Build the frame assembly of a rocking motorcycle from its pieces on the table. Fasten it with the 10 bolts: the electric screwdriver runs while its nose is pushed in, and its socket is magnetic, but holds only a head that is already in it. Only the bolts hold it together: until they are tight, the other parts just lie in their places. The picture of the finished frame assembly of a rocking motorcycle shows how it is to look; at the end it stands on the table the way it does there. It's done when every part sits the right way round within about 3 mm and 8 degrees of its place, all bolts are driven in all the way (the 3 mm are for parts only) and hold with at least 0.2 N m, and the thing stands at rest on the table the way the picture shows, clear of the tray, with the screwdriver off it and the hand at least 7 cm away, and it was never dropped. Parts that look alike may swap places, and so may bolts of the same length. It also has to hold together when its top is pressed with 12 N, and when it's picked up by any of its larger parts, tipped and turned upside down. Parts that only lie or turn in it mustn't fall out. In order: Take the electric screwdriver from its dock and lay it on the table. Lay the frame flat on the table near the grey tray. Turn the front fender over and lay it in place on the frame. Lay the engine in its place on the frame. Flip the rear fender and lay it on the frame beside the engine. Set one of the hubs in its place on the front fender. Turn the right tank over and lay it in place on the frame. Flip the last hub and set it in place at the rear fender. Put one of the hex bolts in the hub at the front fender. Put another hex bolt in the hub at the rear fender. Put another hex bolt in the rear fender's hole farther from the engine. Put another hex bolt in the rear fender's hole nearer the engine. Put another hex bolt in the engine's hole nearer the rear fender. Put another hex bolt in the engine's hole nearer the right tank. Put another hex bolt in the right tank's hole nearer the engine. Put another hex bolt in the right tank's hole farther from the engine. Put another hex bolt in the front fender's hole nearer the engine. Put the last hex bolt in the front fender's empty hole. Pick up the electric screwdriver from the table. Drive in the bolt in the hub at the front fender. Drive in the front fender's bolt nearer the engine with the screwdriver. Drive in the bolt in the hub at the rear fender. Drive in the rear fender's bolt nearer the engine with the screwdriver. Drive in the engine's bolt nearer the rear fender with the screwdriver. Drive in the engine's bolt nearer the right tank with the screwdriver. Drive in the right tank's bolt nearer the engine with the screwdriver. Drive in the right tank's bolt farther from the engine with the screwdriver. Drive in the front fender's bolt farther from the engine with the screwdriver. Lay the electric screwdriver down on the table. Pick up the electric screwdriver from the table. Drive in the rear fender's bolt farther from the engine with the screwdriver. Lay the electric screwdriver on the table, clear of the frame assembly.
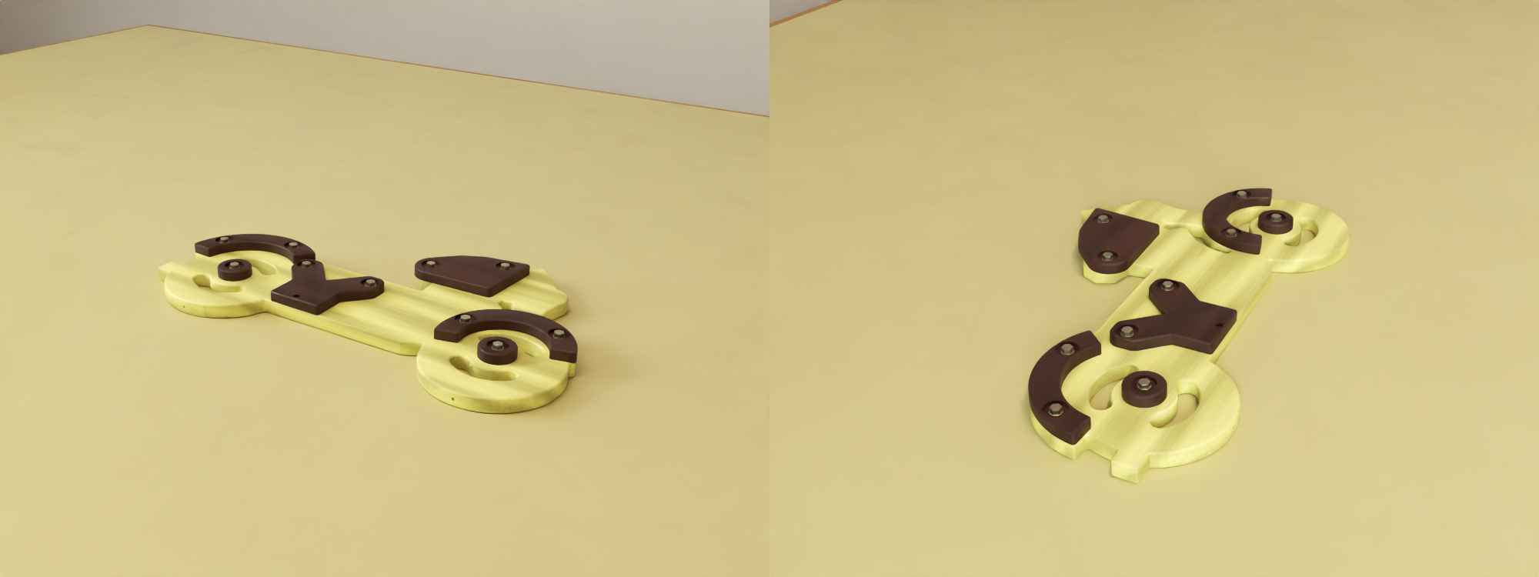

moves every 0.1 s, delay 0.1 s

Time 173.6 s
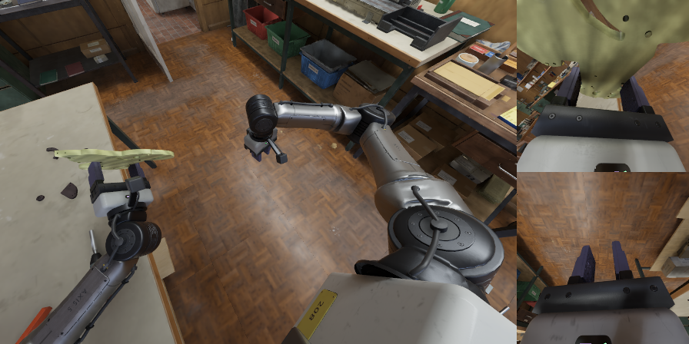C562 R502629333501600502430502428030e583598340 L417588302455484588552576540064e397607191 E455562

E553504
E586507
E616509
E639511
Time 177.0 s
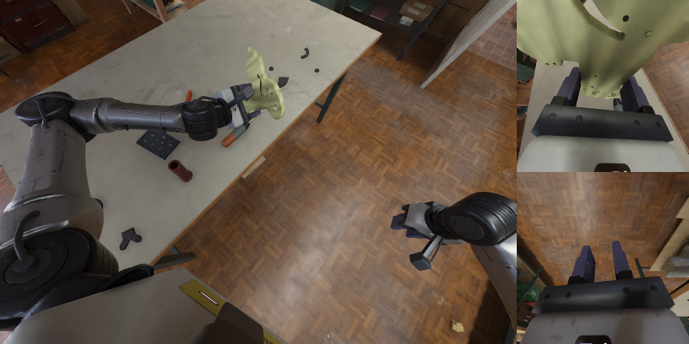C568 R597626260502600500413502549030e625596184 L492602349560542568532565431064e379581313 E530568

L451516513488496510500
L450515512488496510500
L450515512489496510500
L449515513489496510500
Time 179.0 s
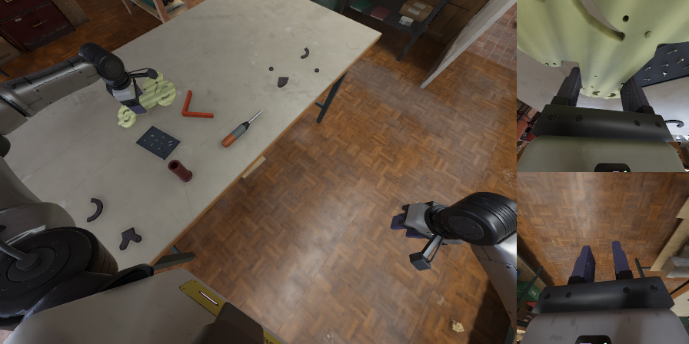C568 R597627260502600500413502549030e625596184 L383632374484599507529511405064e361571296 E530568

L449511513490495512500e516508519
L450514512490496512500
L454514511491496512500
L460514509492496511500
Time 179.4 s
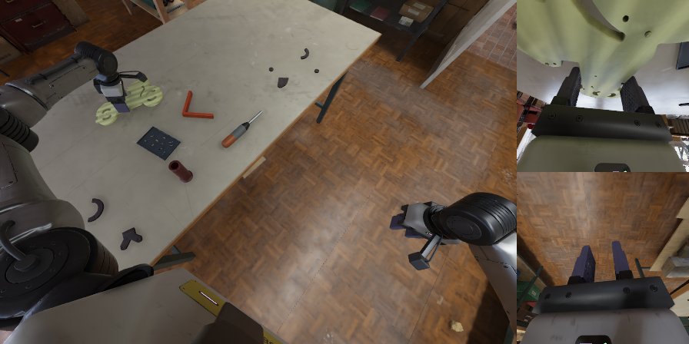C568 R597628260502600500413502549030e625597184 L361638379469594490535501406064e369577305 E530568

L471515507495497508500
L482519505497499505500
L491519502
L498516501e506504505
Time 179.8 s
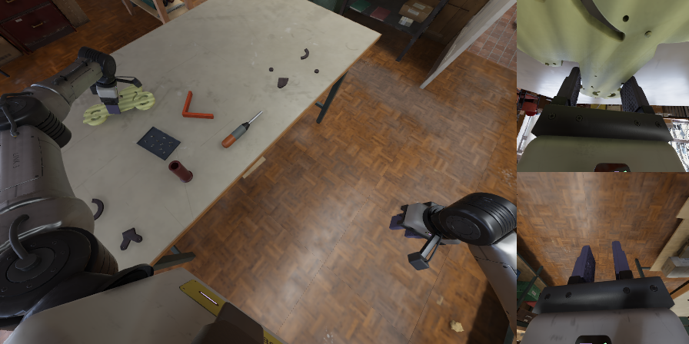C568 R597627260502600500413502549030e625597184 L351644381461590482538498408064e375581310 E530568

L500509501
hold
hold
hold
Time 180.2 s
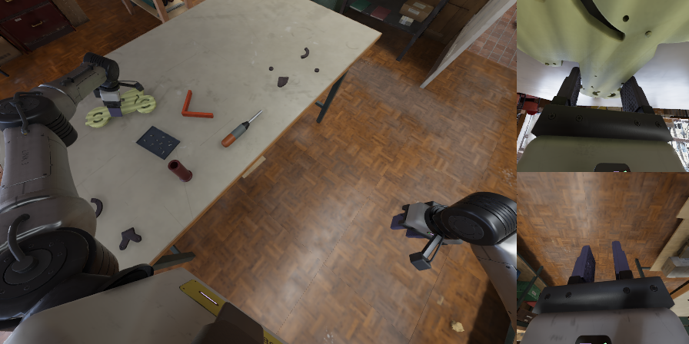C568 R597626260502600500413502549030e625596184 L350648382460590482538498407064e377581311 E530568

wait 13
L500500500
L500502500
L500503501
L500505501
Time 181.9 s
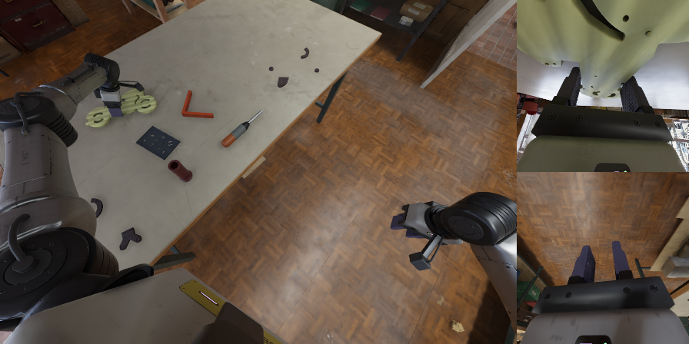C568 R597627260502600500413502549030e625596184 L350648382460590482538498407064e377582311 E530568

L500505501
L499505501500500501500
L499503501
L500502501
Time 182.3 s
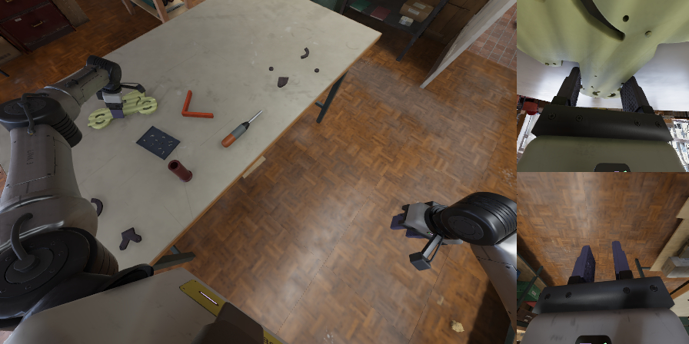C568 R597627260502600500413502549030e625596184 L350650382460590482538498407064e378583312 E530568

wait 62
L500502500500500500514
L500502500500500500512
hold
hold
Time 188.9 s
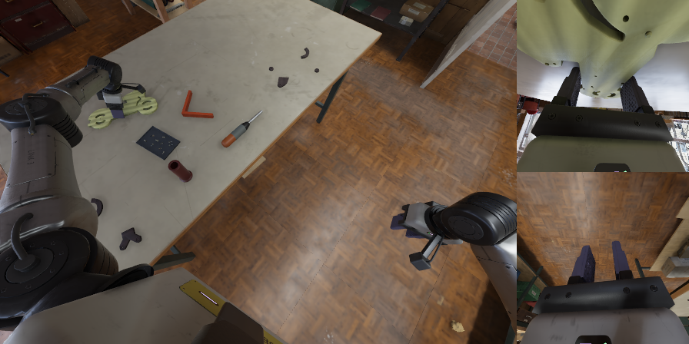C568 R597627260502600500413502549030e625596184 L350651382460590482538499407064e378583312 E530568

hold
hold
L499499501
L499493500
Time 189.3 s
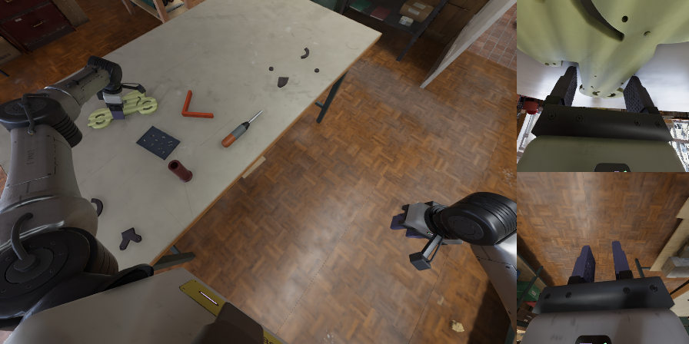C568 R597627260502600500413502549030e625596184 L350651382460590482538499407076e378583312 E530568

L500483497500499500497
L500471493500497499500
L502470482501492498490
L505481466502484497500
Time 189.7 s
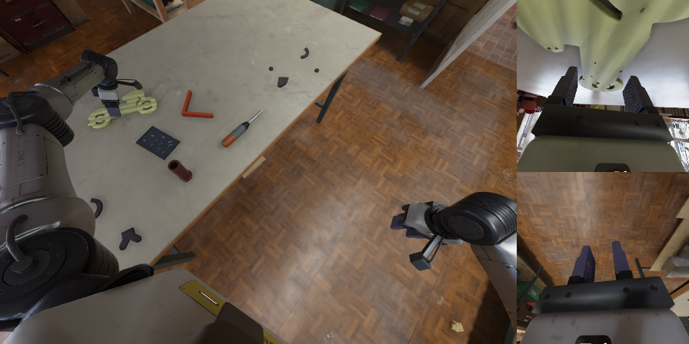C568 R597626260502600500413502549030e625596184 L350642380461590481541499409069e371577307 E530568

L506494452502478496488
L507501445501475495500
L508502445500474496488
L509500447499474497500
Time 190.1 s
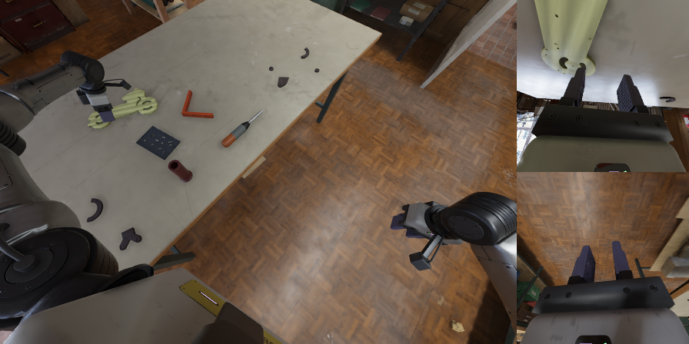C568 R597627260502600500413502549030e625596184 L352639363471592475564499423052e360571296 E530568

L509500448498475497491
L507502448497475497500e482485467
L507503448497474498495
L508502448497474498500
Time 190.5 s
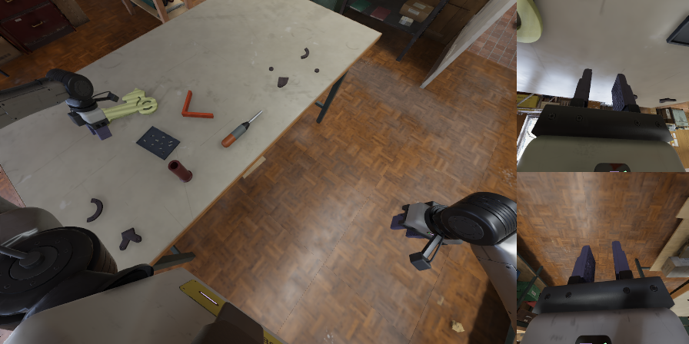C568 R597626260502600500413502549030e626596184 L356639338487593464589495455030e350562278 E530568

L508501449496474498497
L507501450495475498500
L507501450494475499500
L508501449494475499500e493486466
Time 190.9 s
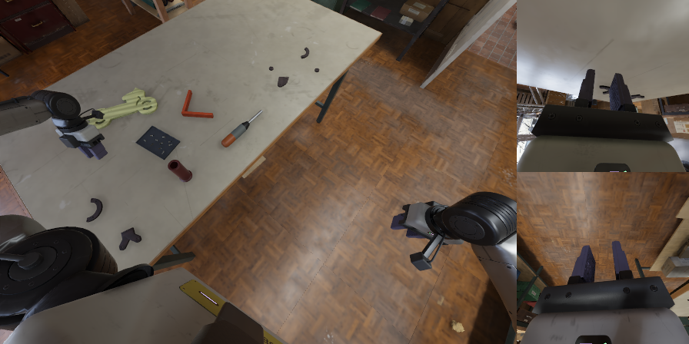C568 R597626260502600500413502549030e626596184 L359639317503590458599492490026e346554264 E530568

L509501449494475499500
L509501449493475500500
L508501451491476501503
L507501452490477501500
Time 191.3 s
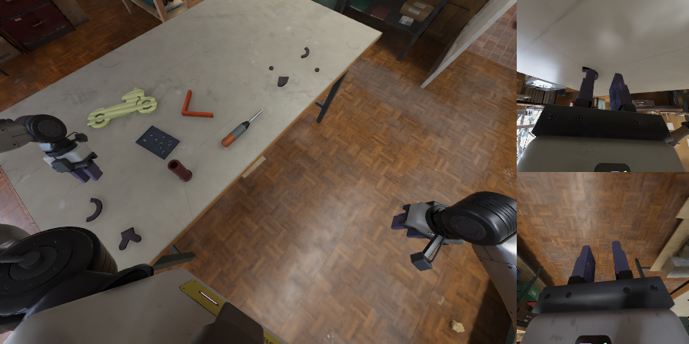C568 R597626260502600500413502549030e626596184 L362639298517587454597493522026e344549254 E530568

L506504457491480500500e499491478
L505510466493485500500
L503514478495490500503
L501515490498495500496
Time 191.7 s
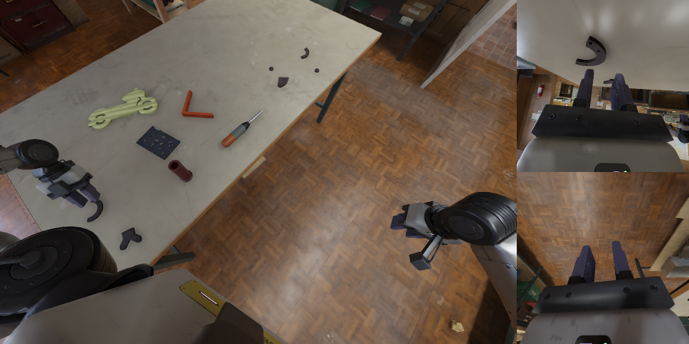C568 R597627260502600500413502549030e625597184 L365643278531581450586499551030e344546245 E530568

L500511498
L500506500
L500502501500501500506
hold
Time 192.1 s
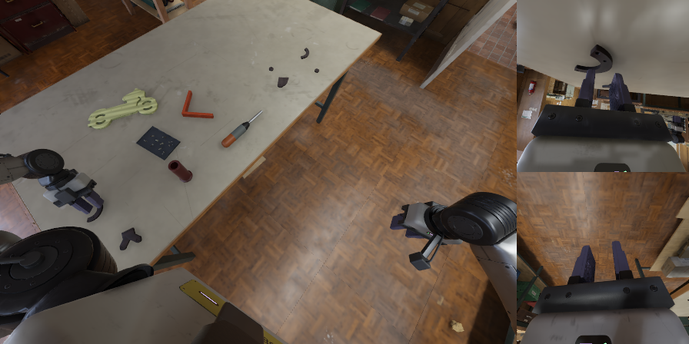C568 R597627260502600500413502549030e625597184 L365647277532581450585499553025e343548246 E530568

hold
hold
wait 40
L500499500
L499495500
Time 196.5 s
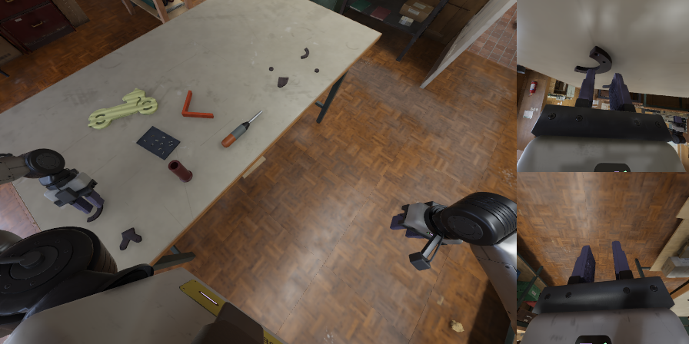C568 R597627260502600500413502549030e625597184 L365647277532581450585499553025e343548247 E530568

L499490499
L500483499
L500479498e502491486
L500482499
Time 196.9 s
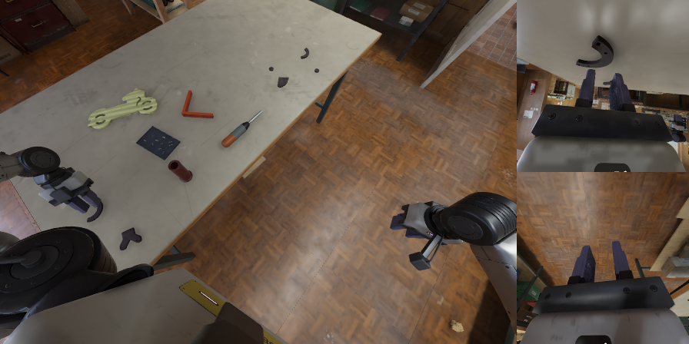C568 R597627260502600500413502549030e625597184 L365643277532581450585499553025e344545244 E530568

L500488500
L500494500
L500498500
hold
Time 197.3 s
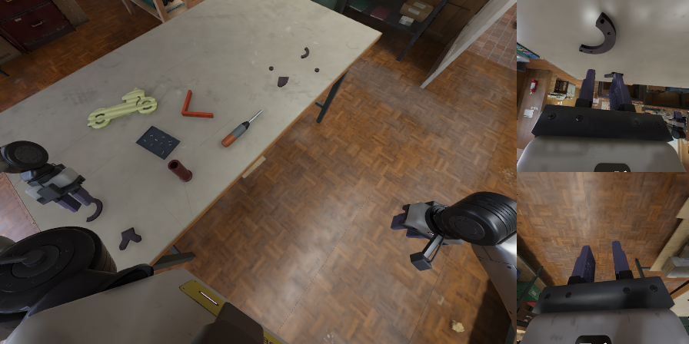C568 R597626260502600500413502549030e625596184 L364637277532581450585499553025e344542241 E530568

hold
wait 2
B500501504
B501502510
B501504518
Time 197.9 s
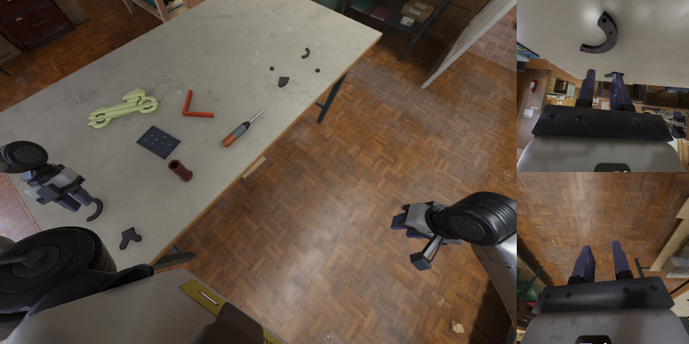C568 R598626260502600500413502549030e625596184 L365637276532580450585499553025e345542241 E530568

B501506525
B502508532
B503509538
B503511544
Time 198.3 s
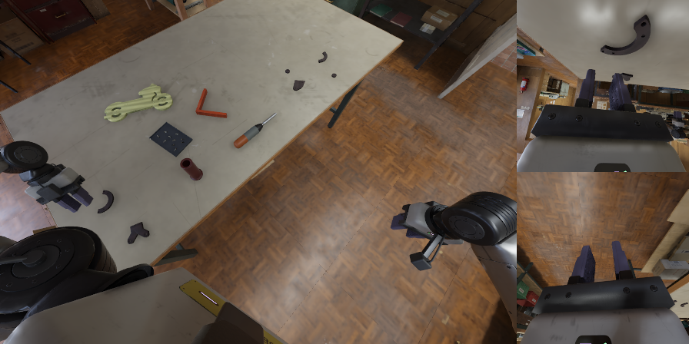C568 R597626260502600500413502549030e626596182 L365637276532580450585499553025e345542242 E530568

B504513550
B505515556
B506516561
B508517566
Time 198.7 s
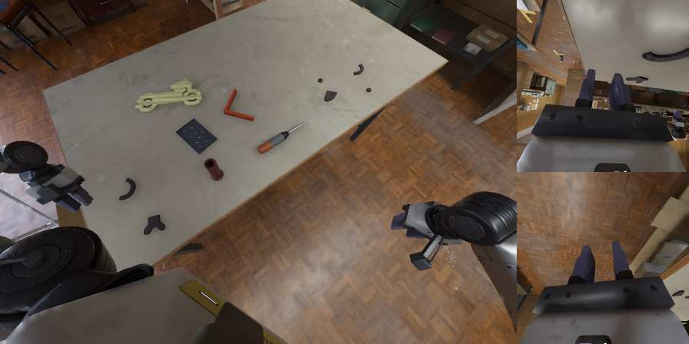C568 R597626260502600500413502549030e626596180 L365637276532580450585499553025e346542243 E530568

R500500500 B510518570
B511520574
B513520577
B515520580
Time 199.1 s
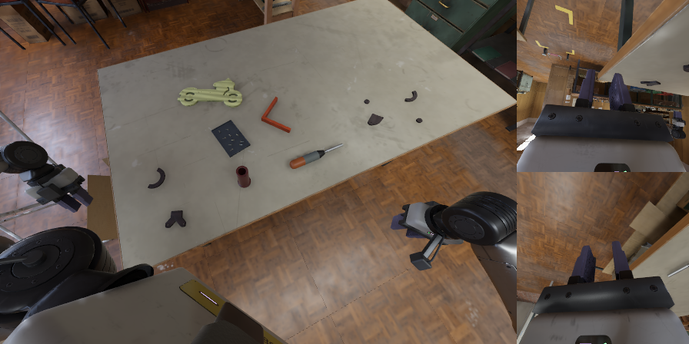C568 R598626260502600500413502549030e625596179 L365637276532580450585499553025e346542243 E530568

B517521583
B519520585
B520519585
B521518586
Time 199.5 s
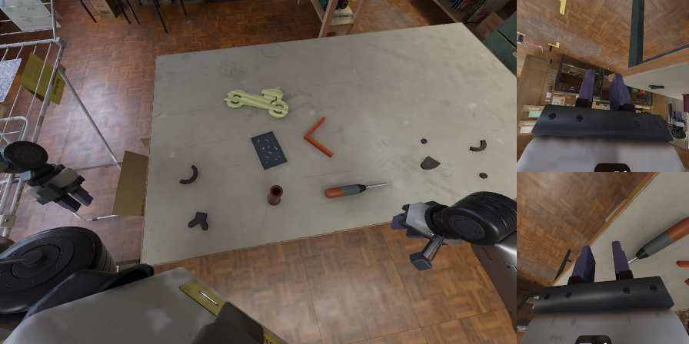C568 R597626260502600500413502549030e625596178 L364637277532581450585499553025e346542244 E530568

B523516586
B524515586
B524513584
B524511582
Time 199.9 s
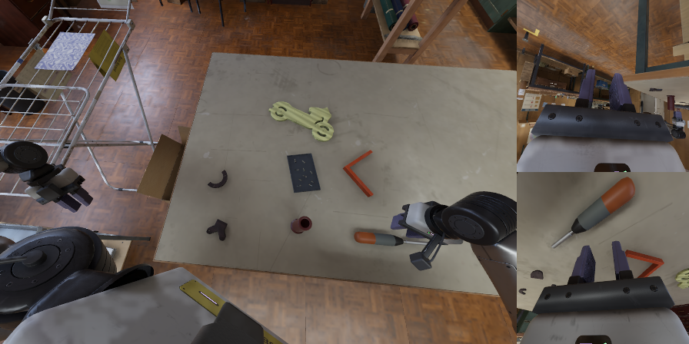C568 R598626260502600500413502549030e625596178 L365637276532580450585499553025e345542243 E530568

B523509580
B523507577
B522506573
B520505569
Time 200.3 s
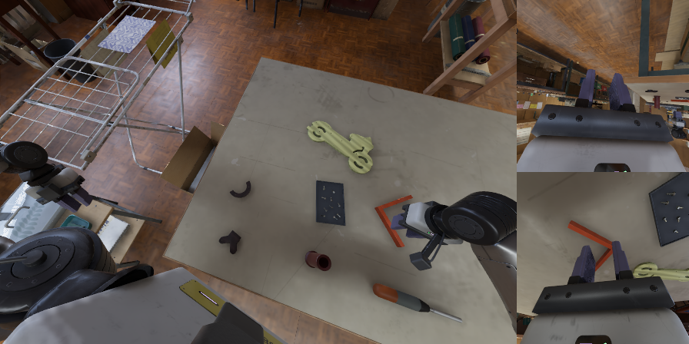C568 R597626260502600500413502549030e625596179 L364637276532581450585499553025e345542243 E530568

B518502565
B517501560
B515501554
B513500548
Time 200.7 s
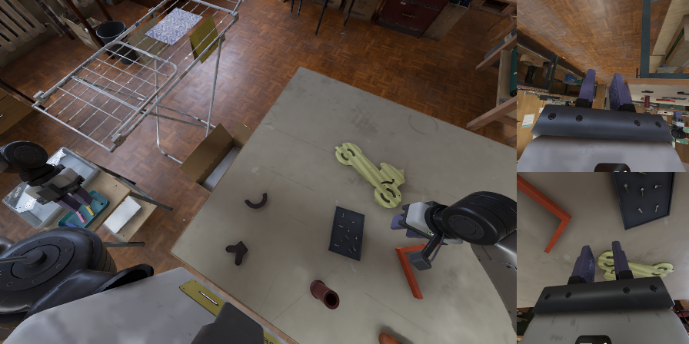C568 R597626260502600500413502549030e625596181 L365637276532580450585499553025e345542243 E530568

B511499543
B509499537
B507500530
B506500523
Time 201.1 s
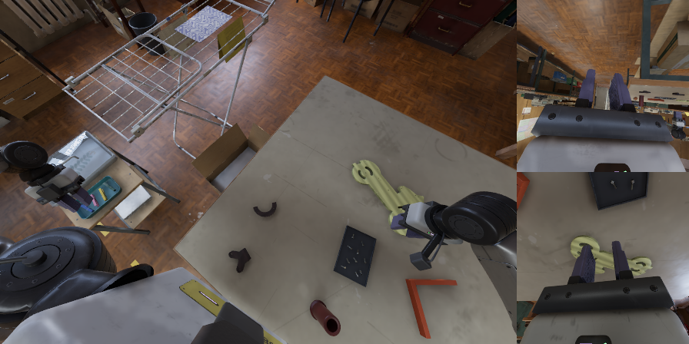C568 R597626260502600500413502549030e625596184 L365637276532580450585499553025e344542241 E530568

B504499516
B502499509
hold
hold
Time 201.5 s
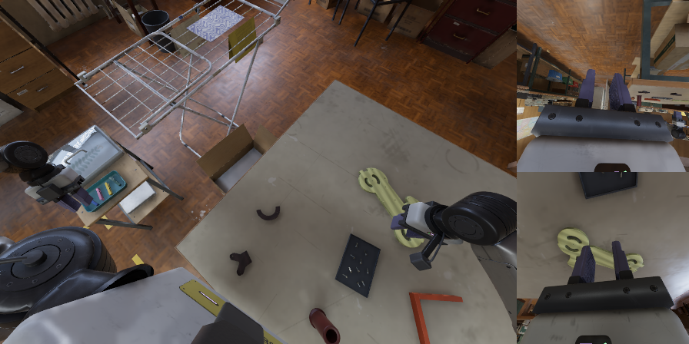C568 R597626260502600500413502549030e625596184 L365637277532580450585499553025e344542241 E530568

hold
hold
hold
hold
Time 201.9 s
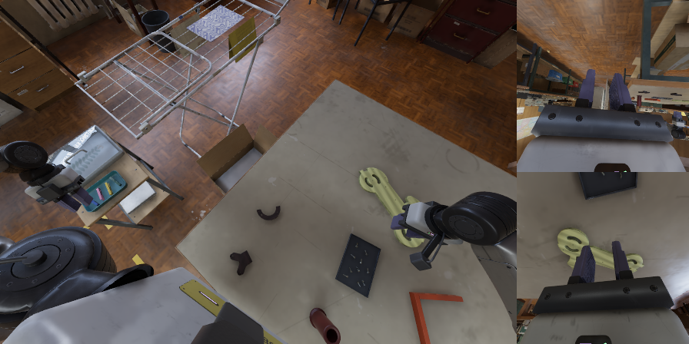C568 R597626260502600500413502549030e625596184 L365637277532581450585499553025e344542241 E530568

hold
hold
hold
hold
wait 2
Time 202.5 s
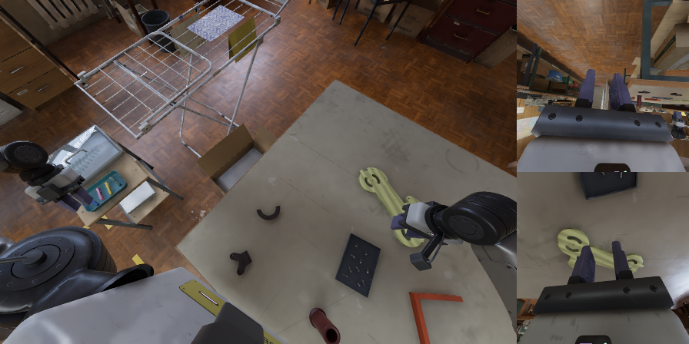C568 R597626260502600500413502549030e625596184 L365637277532581450585499553025e344542241 E530568

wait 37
L502500503501502500500
L506500508502505499500
L514501518504512498500
L521502528506519498500
L528502536507524497500
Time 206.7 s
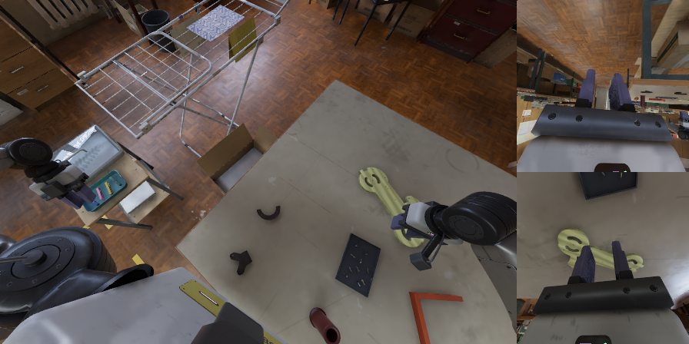C568 R597626260502600500413502549030e626596184 L368637282527582450591496541025e344545247 E530568

L531501539506527496500e500520536
L534502538506529496500
L537503536507529496500
L539504532506529495500
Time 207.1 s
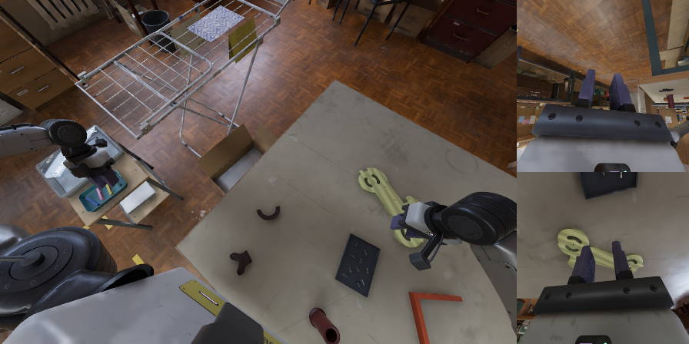C568 R597627260502600500413502549030e625597184 L382638298511586450599488501025e345554263 E530568

L541502530506529495507
L543501527506529495500
L545500524505529495524
L547501521504529494500
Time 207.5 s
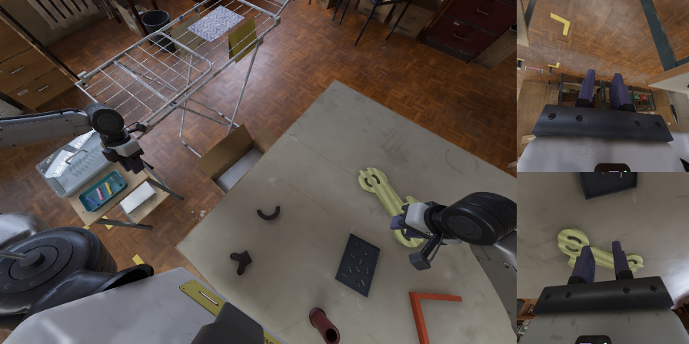C568 R597627260502600500413502549030e625597184 L398639310498589455592483464025e349560276 E530568

L549503518504529494537
L550503514504529494500
L551502510504529494533
L551502507504529494500
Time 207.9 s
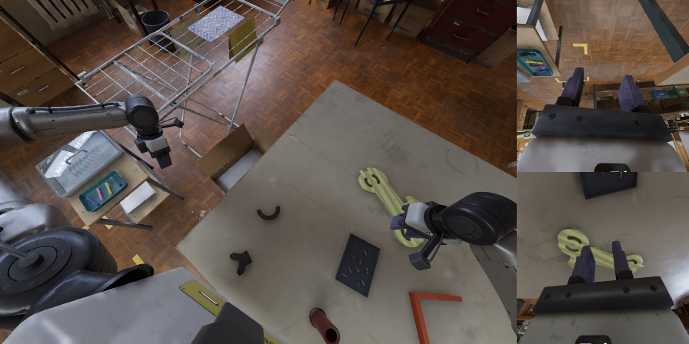C568 R597627260502600500413502549030e625597184 L419640318488592463566480428061e358570293 E530568

L551502505503530494519
L551502501503530494500
L553501497503529494500e537516531
L553501492502529494500
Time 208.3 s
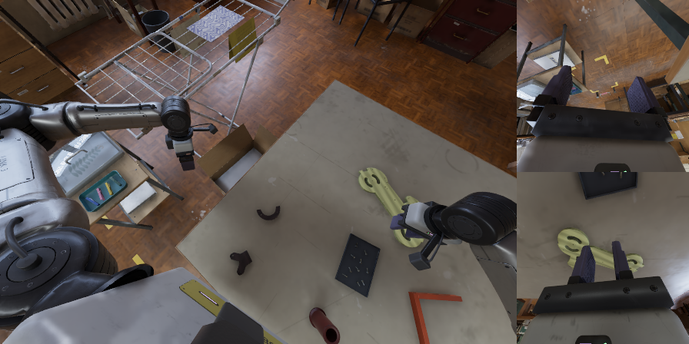C568 R597627260502600500413502549030e625597184 L441641320483595475526480406089e371579307 E530568

L552501489502530494500
L551502484502530494500
L549501480502529494500e544513523
L548502477501529494500
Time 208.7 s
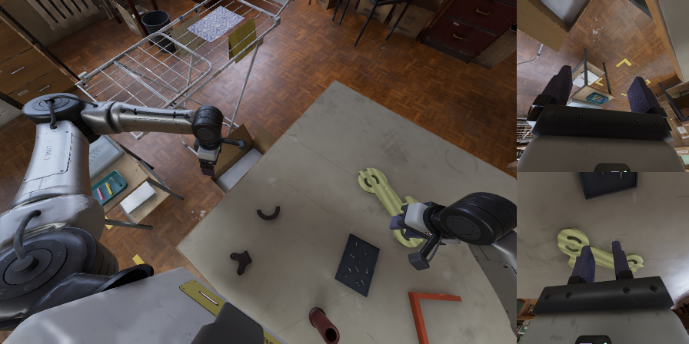C568 R597627260502600500413502549030e625597184 L463642315482597486481482403089e389587318 E530568

L547501475501530494500
L546501472501530495500
L544501469501530495500
L540500466500530494500
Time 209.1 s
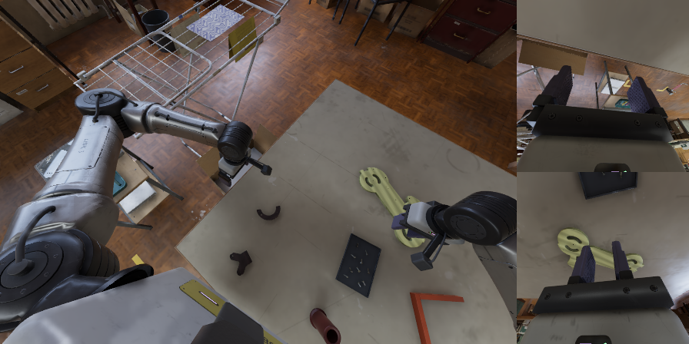C568 R597626260502600500413502549030e626596184 L486641302486599496436488424089e415592327 E530568

L536500464500530494500
L534501462500529494500
L534503460500528495500
L529507465500525496500e543507497
